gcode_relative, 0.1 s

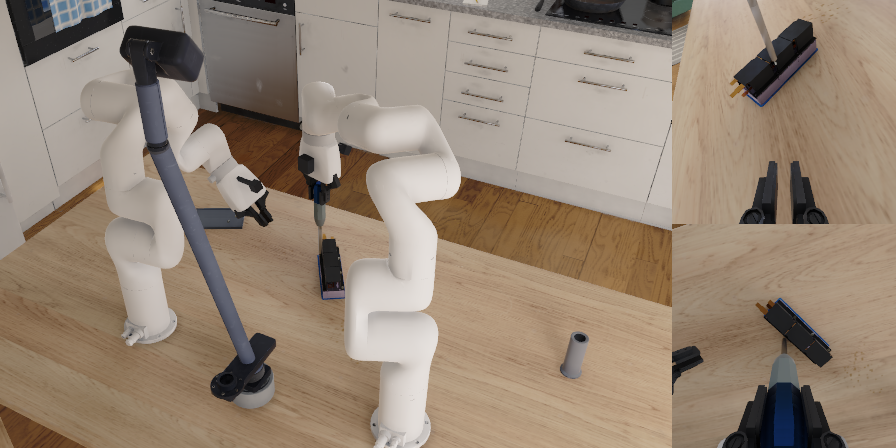R 429 57 255, -1 0 -100, -25 -97 0, 29. L 452 246 103, -1 -69 -73, -94 25 -23, 11. Camera -847 -647 1240, 71 37 -60, 46 -89 0

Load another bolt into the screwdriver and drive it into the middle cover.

T1 G91 G1 X-0.1 Y0.3 Z-5.0 A0.0 B0.0 C0.0 S0.0
T2 G91 G1 X6.7 Y17.5 Z-5.4 A5.6 B-2.8 C-2.6 S11.0
